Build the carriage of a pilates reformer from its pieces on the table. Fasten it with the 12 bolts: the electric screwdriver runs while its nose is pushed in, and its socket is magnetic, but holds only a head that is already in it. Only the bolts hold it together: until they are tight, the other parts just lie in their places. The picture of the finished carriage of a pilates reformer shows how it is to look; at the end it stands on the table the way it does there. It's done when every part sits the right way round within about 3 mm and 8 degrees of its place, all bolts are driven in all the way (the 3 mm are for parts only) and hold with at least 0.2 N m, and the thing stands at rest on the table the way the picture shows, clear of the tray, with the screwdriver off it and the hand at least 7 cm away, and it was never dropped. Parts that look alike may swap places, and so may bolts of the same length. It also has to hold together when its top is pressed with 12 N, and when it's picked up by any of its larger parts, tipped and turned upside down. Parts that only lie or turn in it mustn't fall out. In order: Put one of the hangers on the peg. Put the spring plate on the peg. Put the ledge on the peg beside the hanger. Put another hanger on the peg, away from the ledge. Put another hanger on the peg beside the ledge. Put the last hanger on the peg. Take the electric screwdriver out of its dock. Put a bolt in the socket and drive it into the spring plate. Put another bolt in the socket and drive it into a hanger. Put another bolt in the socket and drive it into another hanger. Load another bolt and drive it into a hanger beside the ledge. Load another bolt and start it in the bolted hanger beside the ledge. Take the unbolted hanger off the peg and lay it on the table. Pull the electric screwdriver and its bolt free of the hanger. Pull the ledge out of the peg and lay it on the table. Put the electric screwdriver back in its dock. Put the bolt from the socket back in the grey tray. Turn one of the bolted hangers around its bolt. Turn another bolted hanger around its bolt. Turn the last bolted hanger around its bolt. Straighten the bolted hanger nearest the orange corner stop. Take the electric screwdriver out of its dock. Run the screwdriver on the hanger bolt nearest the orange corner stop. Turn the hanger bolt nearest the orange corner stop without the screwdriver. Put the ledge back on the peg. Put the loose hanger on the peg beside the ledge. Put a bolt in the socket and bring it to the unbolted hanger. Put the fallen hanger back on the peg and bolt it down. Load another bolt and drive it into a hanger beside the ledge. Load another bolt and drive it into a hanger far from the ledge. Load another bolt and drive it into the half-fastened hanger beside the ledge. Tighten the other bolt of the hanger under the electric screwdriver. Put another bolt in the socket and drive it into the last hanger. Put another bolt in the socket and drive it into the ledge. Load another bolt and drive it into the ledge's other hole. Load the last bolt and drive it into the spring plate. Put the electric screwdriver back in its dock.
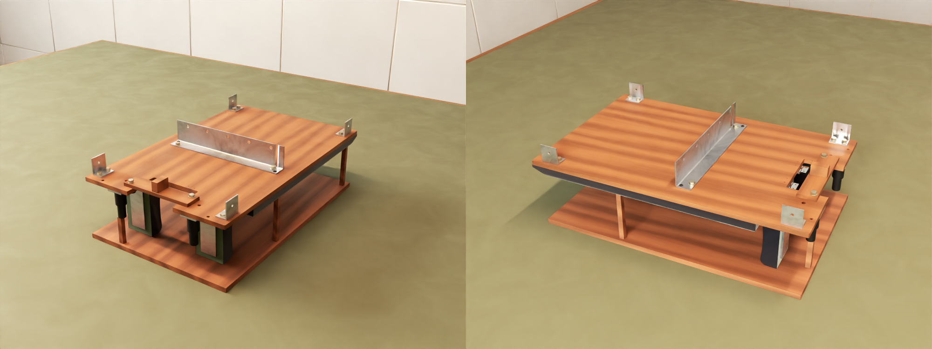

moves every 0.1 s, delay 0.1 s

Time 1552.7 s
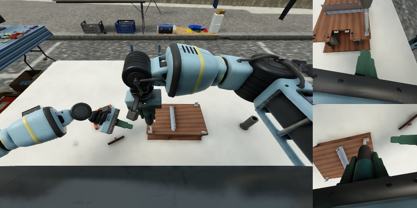C552 R492597309506600502400506500033e565546305 L473626311584555499490514401000e372579261

L527509502485491494500
L525510501494496497500
L517508500
L510504499500500500500
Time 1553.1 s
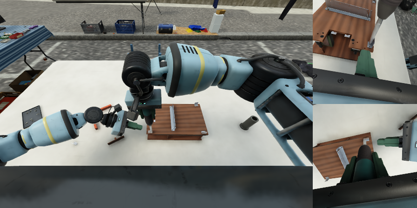C552 R492597308506600502400506500033e565546305 L483630311587550499499500400000e377584264

L505502500
hold
L501500500
hold
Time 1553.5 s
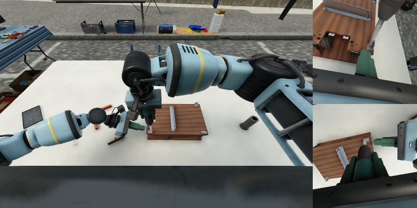C552 R492597308506600502400506500033e565546305 L484630311587550499499500400000e378585265

L500500500
hold
hold
hold
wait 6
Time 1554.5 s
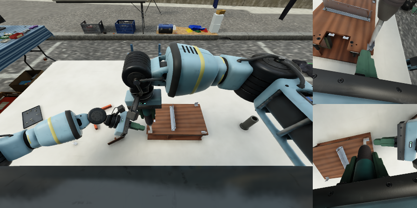C552 R492597308506600502400506500033e565546305 L484630311587550499499500400000e378585265

hold
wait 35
L501500500
L503500500
L505501499
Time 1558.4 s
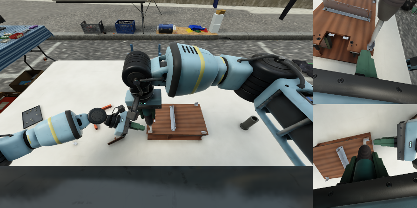C552 R492597308506600502400506500033e565546305 L485630311587550499499500400000e379585265

L505501499
L505501499
L506500500
L506500500
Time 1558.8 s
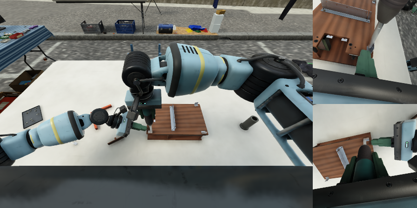C552 R492597308506600502400506500033e565546305 L488631311587550499499500400000e380585266

L505500500
L505500499
L505500499
L504500498
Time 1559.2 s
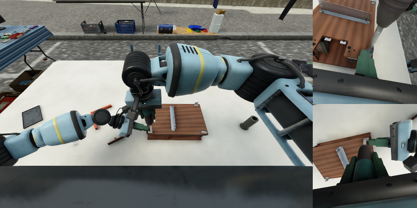C552 R492597308506600502400506500033e565546305 L490631311587550499499500400000e381586267

L502500497
L500500496
L499500496
L499500496
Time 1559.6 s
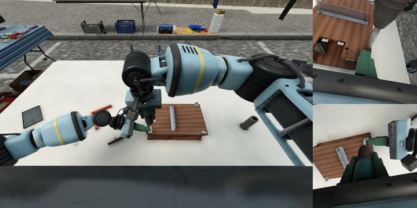C552 R492597308506600502400506500033e565546305 L490631309587550499499500400000e381586267

L500500495
L500501495
L500501495
L500500495
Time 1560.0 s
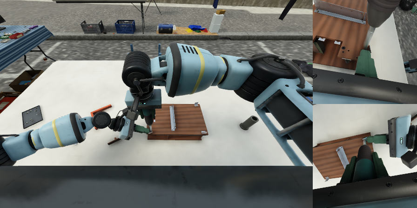C552 R492597308506600502400506500033e565546305 L490631308587550499499500400000e380586266

L499500495
L499501496
L499501496
hold
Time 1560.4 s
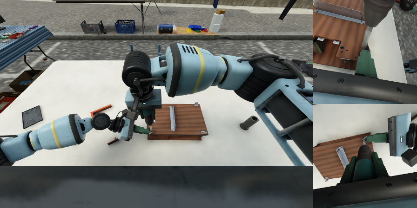C552 R491599308506600502400506499033e564548305 L489632306587550501500501400000e379587265

R500499500500500500500 L500500500500500500500
hold
hold
hold
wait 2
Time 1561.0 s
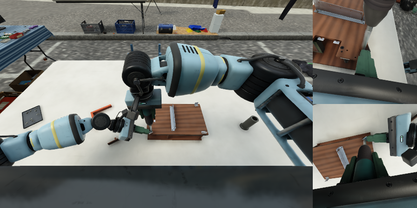C552 R491599308506600502400506499033e565548305 L489632307587550501500501400000e379587265

hold
hold
hold
hold
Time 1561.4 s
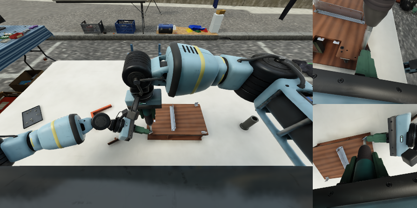C552 R491599308506600502400506499033e564548305 L489632307587550501500501400000e379587265

hold
hold
hold
hold
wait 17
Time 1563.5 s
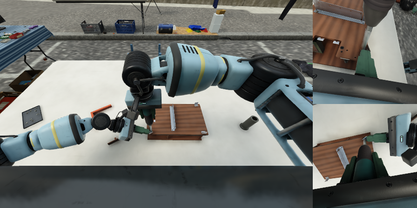C552 R492597308506600502400506500033e565546304 L490631307587550500500501400000e380585266

hold
hold
hold
hold
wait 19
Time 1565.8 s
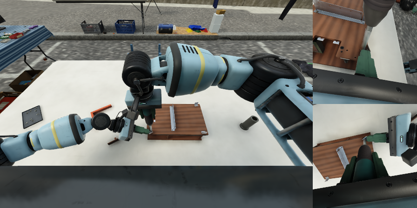C552 R492597308506600502400506500033e565546304 L490631307587550500500501400000e380585266

hold
L499500500
L497500500
L497500499
L497500497
L499500496
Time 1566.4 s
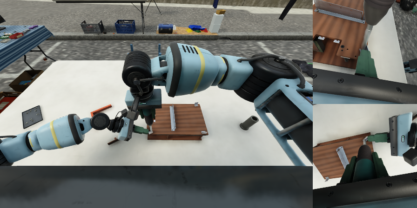C552 R492597308506600502400506500033e565546304 L489631306587550500500501400000e379585265

L500500496
L501500496
L502500498
L503500499
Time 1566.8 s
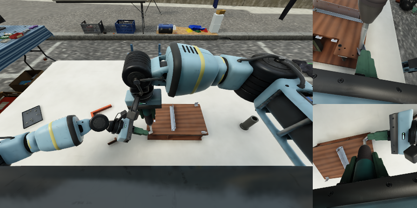C552 R492597308506600502400506500033e565546304 L489631305587550500500501400000e378585265

L503500500
L504500500
L504500500
L504500500
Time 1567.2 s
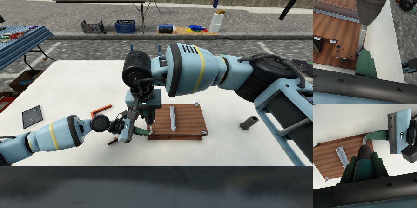C552 R492597308506600502400506500033e565546305 L491631305587550500499501400000e379585265

L504500500
L504500500
L503501500
L503500500
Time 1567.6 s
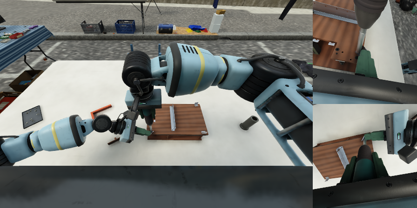C552 R492597308506600502400506500033e565546305 L492631305587550500499501400000e380586266

L503500500
L503500500
L502501500
L502500500
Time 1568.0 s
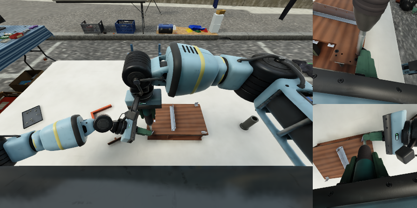C552 R492597308506600502400506500033e565546304 L493631305587550500500501400000e381586267

hold
hold
hold
hold
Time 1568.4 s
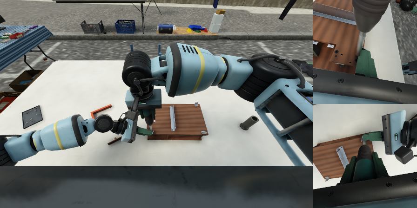C552 R492597308506600502400506500033e565546304 L494631305587550500500501400000e381586267

hold
hold
hold
hold
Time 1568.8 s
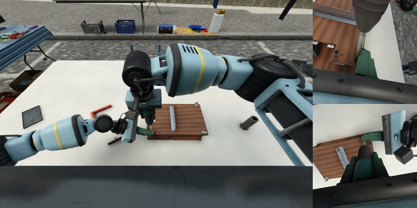C552 R492597308506600502400506500033e565546304 L494631305587550500500501400000e381586267

hold
hold
hold
L499500500
L496500500
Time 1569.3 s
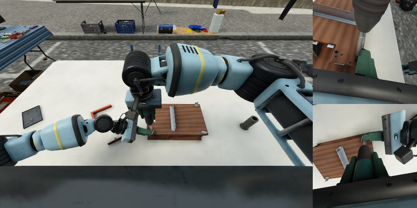C552 R492597308506600502400506500033e565546304 L493631305587550500500501400000e381586267

L493500500
L491500500
L491500500
L491500500
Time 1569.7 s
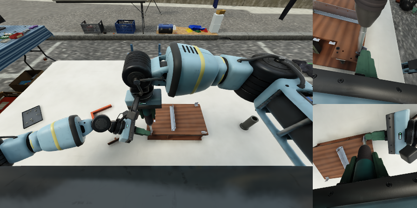C552 R492597308506600502400506500033e565546304 L490631305587550500500501400000e379585265

L493500500
L495500500
hold
L500500500
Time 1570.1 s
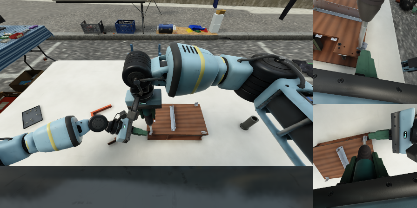C552 R492597308506600502400506500033e565546304 L488631305587550500500501400000e378585264

hold
hold
hold
hold
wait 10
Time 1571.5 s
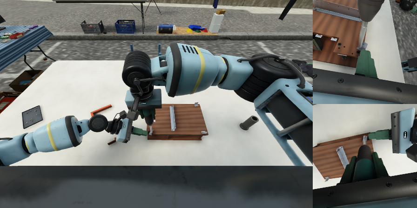C552 R492597308506600502400506500033e565546304 L488631305587550500500501400000e378585264

hold
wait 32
L504500500
L510500500
L513500500
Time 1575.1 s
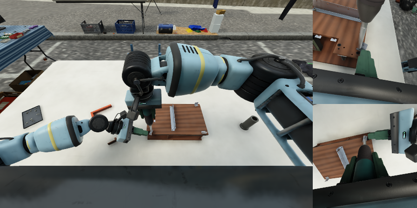C552 R492597308506600502400506500033e565546304 L491631305587550500499501400000e379586265

L511500500
L508500500
L505500500
L504500500
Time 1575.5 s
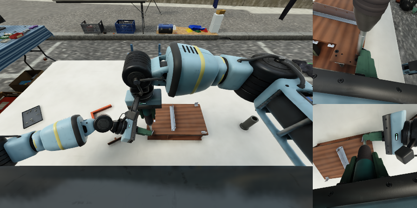C552 R492597308506600502400506500033e565546304 L494631305587550500500501400000e381586267

L503500500
L503500500
hold
L500500500
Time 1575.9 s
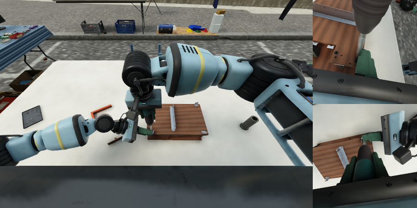C552 R492597309506600502400506500033e565546305 L494631305587550500500501400000e382587267

L495500500
L489500500
L483500501
L483500506
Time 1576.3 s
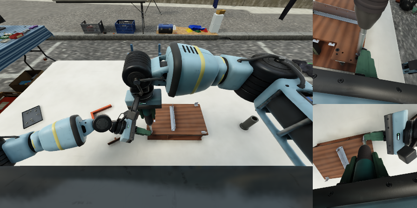C552 R492597308506600502400506500033e565546304 L489631305587550500500501400000e379586265

L488499513
L495499519e504498507
L501500522
L515498520
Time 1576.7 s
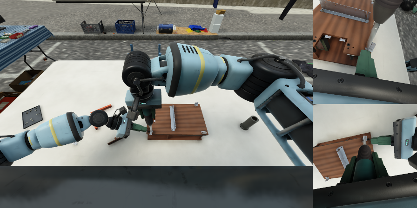C552 R492597309506600502400506500033e565546305 L488630313587550500500501400000e380585267

L535495516
L537493510
L520496504
L503501501
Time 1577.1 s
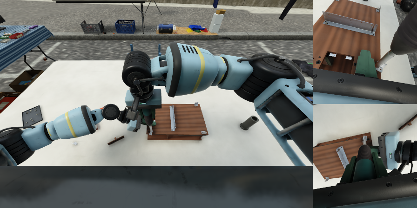C552 R491599308506600502400506499033e565548305 L498630317587550500500501400000e388589273

R499499499 L498505500
L499506500
L501505500
L501504499
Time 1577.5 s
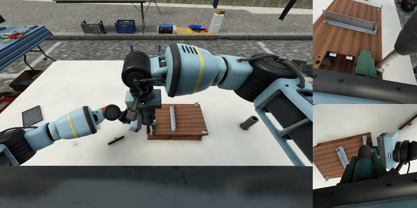C552 R492597308507600502400507500033e565546304 L499631317587550500500501400000e389588274

hold
hold
L499500500
hold
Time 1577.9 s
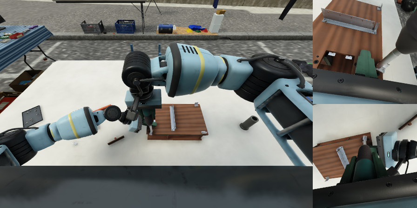C552 R492597308506600502400506500033e565546304 L499631317587550500500501400000e389588273

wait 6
R500499500 L500501500
R501499500 L500503500
R503499500499500502500 L500505500
R505499500499500503500 L500506500
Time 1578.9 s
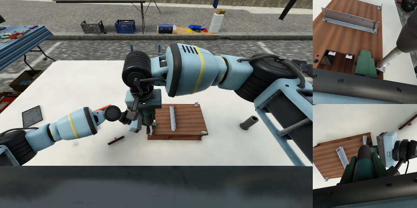C552 R492597308505600502400505500033e566546304 L499632317587549500500501400000e389589273

R506499500499500504500 L500509500
R506499499499500504500 L499511499
R506500500499500504500 L499513498
R506500500499500504500 L498515498
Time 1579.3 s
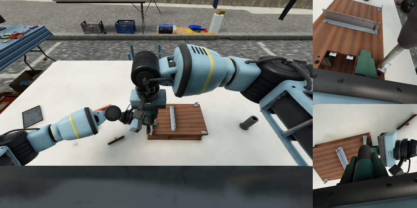C552 R494597309499600502400499500033e572548304 L499632318588548500500501400000e390590273

R505499500
R502499500499500501500 L498516498
hold
hold
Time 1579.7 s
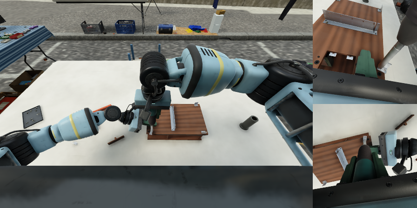C552 R496597309495600502400495500033e575549304 L499632318588547501500502400000e390591273

hold
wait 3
R502499500
R504500500499500502500
R506501500499500504500
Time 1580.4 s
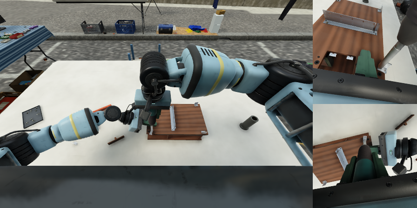C552 R496597309494600503400494500033e577549304 L499632318589546501500502400000e390591273

R506501501498500504500
R505501501498500503500
hold
hold
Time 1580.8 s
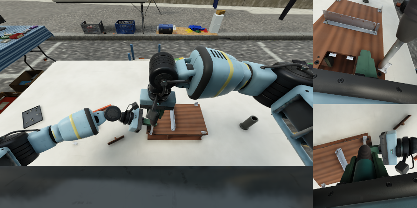C552 R498598309488599502401488500033e581551303 L499632318589546501500502400000e390591273

R500500500
hold
hold
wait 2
R501500500499500500500
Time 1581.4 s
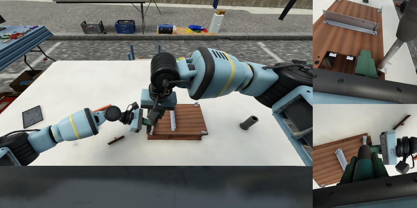C552 R498598309488599502401488500033e581551303 L499632318589546501500502400000e390591273

R503501500499500502500
R505502500499500503500
R506502501498499504500
R505502501498499503500
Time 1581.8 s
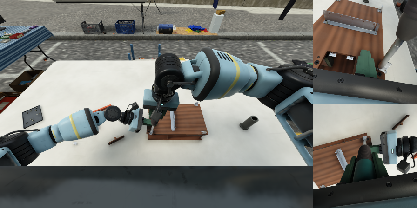C552 R500598309482598502402482500033e585552301 L499632318589546501500502400000e390591273

R503501500499500501500
R501501500499500500500
hold
hold
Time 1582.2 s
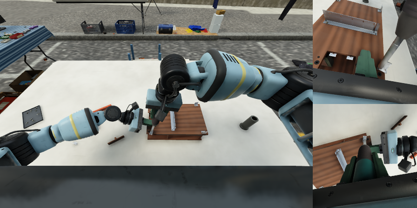C552 R500598309481598503402481500033e587553301 L499632318589546501500502400000e390591273

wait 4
R502502501499500501500
R504503501499500502500
R505503501499500503500
R504503500499500502500
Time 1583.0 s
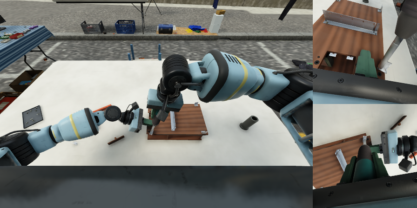C552 R501598309478598502402478500033e590554300 L499632318589546501500502400000e390591273

R502502500499500501500
hold
R500502501
hold
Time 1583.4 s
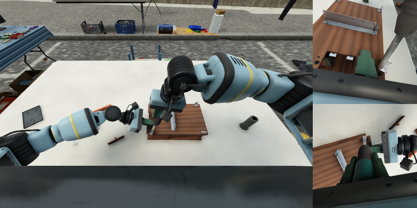C552 R502598309476597503403476500033e591554299 L499632318589547501500502400000e390591273

hold
hold
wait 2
R502502501499500501500
R503503501499500502500
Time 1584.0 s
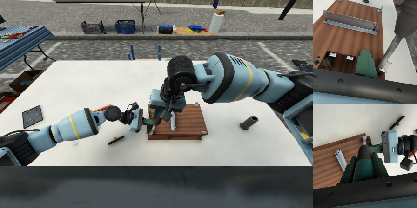C552 R502598309475597503403475500033e592555299 L499632318589546501500502400000e390591273

R504503500499500503500
R504503500499499503500
hold
hold
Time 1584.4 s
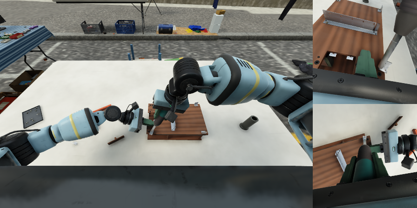C552 R504599309471596503404471500033e595556297 L499632318588547501500502400000e390591273

hold
hold
hold
hold
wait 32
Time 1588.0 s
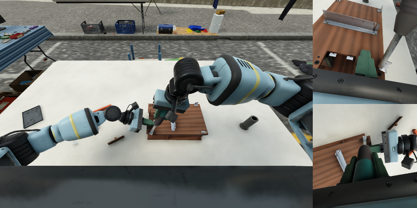C552 R504599309471596503404471500033e595556297 L499632318589547501500502400000e390591273

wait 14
R501502501498500500500
R502503501498500501500 L498518498
R503503500499500502500
R503503500499500503500 L497519498
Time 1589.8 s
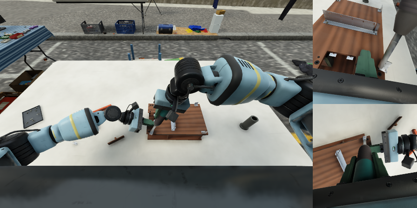C552 R504599309470595502405470500033e597557297 L499632318589546501500502400000e390591273

R502503501
hold
hold
hold
hold
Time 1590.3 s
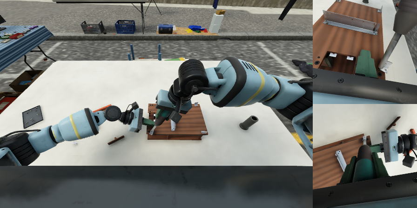C552 R505599309468595503405468500033e598558296 L499632318589546501500502400000e390591273

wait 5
R501502501499499501500
R502503501499499502500
R503503501499500503500
R502503500499500503500
